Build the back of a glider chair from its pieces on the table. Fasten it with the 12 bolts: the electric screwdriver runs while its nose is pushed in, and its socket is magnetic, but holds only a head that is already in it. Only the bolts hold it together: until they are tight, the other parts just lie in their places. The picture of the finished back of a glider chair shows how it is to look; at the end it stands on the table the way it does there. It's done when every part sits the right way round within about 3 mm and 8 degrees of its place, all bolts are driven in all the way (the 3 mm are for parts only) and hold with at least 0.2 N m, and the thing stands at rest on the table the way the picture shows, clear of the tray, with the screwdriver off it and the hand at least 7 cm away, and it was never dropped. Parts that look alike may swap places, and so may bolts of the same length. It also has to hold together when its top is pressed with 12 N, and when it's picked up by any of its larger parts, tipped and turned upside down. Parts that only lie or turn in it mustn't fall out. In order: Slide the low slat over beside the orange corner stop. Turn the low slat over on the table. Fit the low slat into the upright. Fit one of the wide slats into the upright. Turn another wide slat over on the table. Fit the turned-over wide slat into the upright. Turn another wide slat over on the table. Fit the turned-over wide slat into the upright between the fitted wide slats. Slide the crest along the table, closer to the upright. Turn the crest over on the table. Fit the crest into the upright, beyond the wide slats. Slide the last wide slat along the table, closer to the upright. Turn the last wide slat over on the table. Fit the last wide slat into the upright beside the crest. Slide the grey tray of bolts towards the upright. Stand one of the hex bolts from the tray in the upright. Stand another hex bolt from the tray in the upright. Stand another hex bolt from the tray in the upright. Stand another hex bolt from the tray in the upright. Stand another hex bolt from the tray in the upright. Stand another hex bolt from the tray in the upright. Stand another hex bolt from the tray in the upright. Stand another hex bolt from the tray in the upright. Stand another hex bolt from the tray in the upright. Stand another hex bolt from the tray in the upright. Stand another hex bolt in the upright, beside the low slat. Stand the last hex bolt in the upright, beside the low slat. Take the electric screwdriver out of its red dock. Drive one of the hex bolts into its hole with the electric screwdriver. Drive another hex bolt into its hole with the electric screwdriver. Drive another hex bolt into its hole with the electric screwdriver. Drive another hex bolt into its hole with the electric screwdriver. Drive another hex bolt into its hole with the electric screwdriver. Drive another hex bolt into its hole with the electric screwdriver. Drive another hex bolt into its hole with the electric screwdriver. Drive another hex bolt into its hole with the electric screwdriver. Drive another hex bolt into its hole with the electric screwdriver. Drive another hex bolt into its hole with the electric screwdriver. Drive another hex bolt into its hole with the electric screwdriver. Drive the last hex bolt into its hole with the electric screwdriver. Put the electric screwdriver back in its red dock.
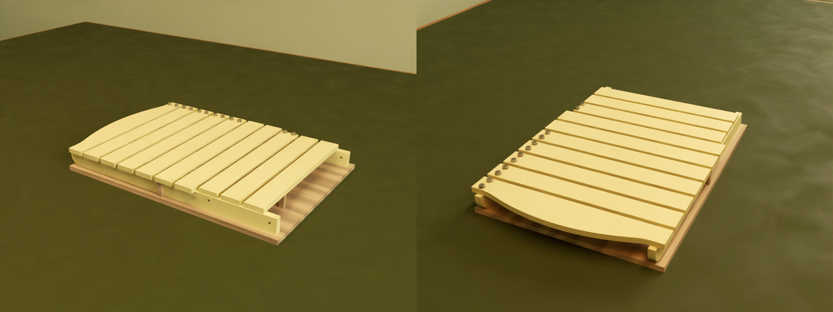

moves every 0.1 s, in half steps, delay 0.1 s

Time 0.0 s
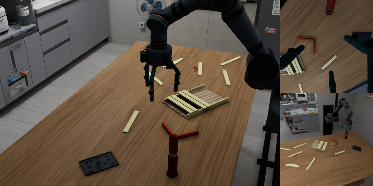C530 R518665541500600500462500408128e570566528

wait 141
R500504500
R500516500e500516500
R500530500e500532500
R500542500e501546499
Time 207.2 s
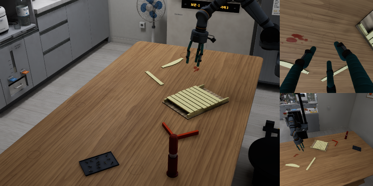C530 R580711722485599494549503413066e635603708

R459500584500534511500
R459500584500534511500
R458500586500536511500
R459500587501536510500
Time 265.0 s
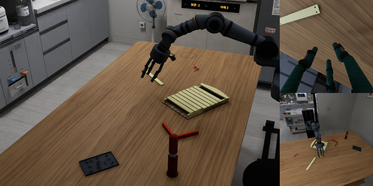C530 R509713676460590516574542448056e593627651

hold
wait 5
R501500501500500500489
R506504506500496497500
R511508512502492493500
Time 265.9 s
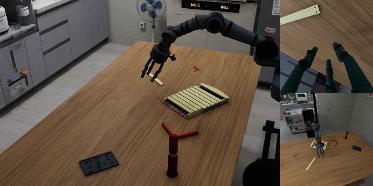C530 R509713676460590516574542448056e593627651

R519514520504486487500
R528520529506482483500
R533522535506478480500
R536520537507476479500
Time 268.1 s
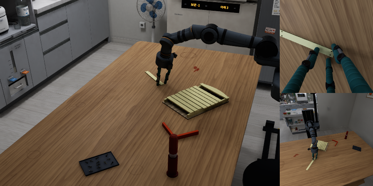C530 R528732697488597523599513495045e590645661

R499502501500500500489
hold
hold
hold
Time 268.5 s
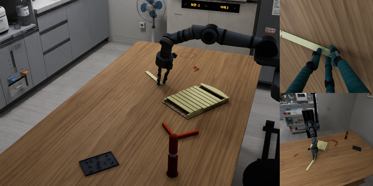C530 R528733697489597523599513496029e590646661

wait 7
R501502499
R506502494
R513502493
R520502492
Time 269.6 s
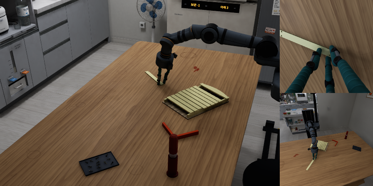C530 R528733697488597523599513496029e590644661

R528500489
R536500485
R544498482
R550498480
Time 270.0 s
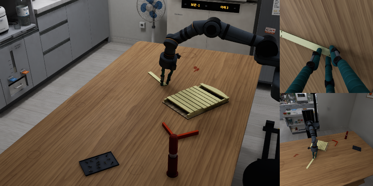C530 R534733694488596523599513496029e593635661

R551498478
R554496478
R551496478
R546500481
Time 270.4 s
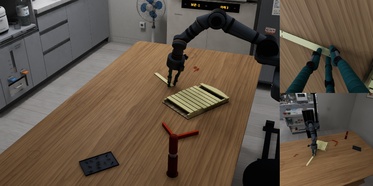C530 R545732690488596524599514496029e598624660

R538502485
R531502486
R523500489
R516500493
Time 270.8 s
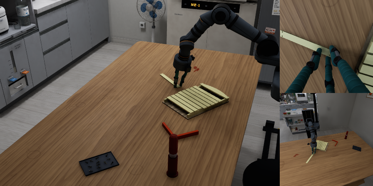C530 R553732686488596523599514496029e601618658

R510500496499500499510
hold
hold
hold
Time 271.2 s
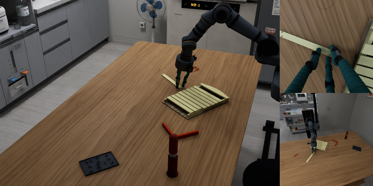C530 R556732685488597523599513496038e602617658

hold
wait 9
R499498501
R499494501
R496480504499504501500
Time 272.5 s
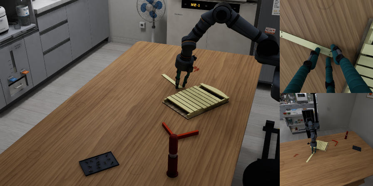C530 R555732685488597523599513496039e602617658

R493466507496510501517
R486456514493516501500
R478454521490522501500
R473460526487526504500
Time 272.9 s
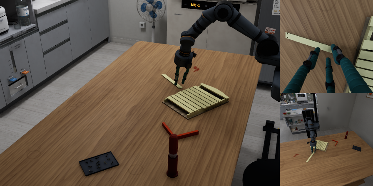C530 R554725687489597521598514489045e604614659

R471468528486530505500
R473474529484532507500
R471476531484530507500
R473474529487528507500
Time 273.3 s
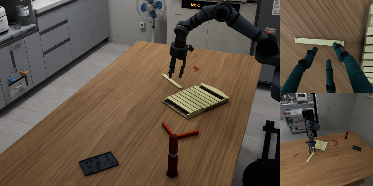C530 R548718693490599513593514466056e604617665

R474472525489526508500
R481476518493520507500
R488484514496514504500
R493492507497506503500
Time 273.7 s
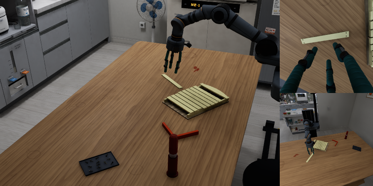C530 R543712698487599507584515448056e603621670

R497498503499502501500
hold
hold
hold
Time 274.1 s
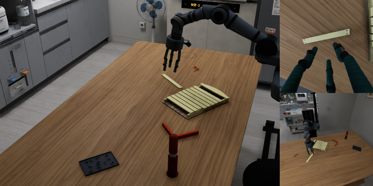C530 R542711699486599506582515445056e603622670

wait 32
R503502497500502500490
R507508493499506499500
R514516483499514496500
R523526475497522494500
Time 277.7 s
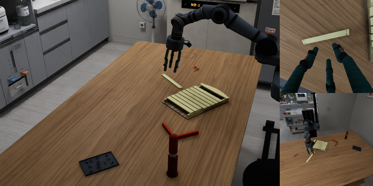C530 R543712698486599506581514443047e604621670

R529530467496528493500
R535530461495532491500
R536526457495532491500
R536526457495532491500
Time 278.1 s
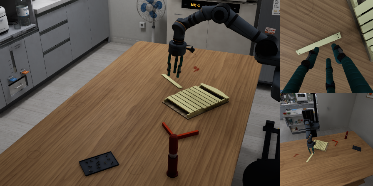C530 R549718692492600505569509428046e603619667

R535530461493530493500
R529538467493526493500
R522544476494520494500
R513544485497514497500
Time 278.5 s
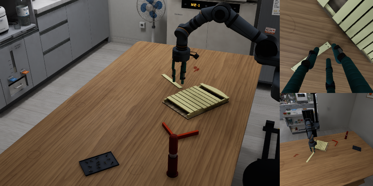C530 R556725683498600501551502414046e602618664

R506536492
R503526497
R501516499
R500508500500500500500
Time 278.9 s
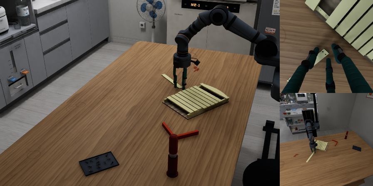C530 R558733681500600500546500411046e600622664

R500504500
hold
R500502500500500500481
hold
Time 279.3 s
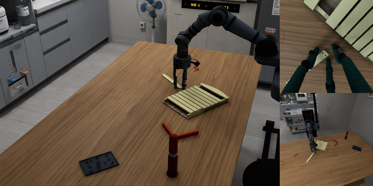C530 R558734681500600500546500411046e600622664

hold
hold
hold
hold
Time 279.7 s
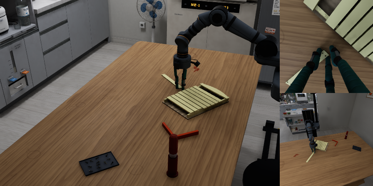C530 R558734681500600500546500411029e600622664

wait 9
R500496500
R500486500496500499500
R500468500493500496500
R500448503487500493500
R499434504483502491500
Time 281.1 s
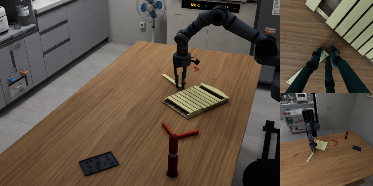C530 R558731681501600497546497411029e601622665

R503430506480504491500
R510432507478508491500
R518438513478516491500
R527446519476522490500
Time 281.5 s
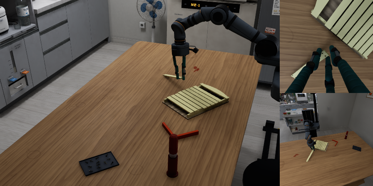C530 R558716682507598484542482411029e603623670

R532454522475524491500
R535458522473526492500
R536458521473528492500
R536458521472528494500
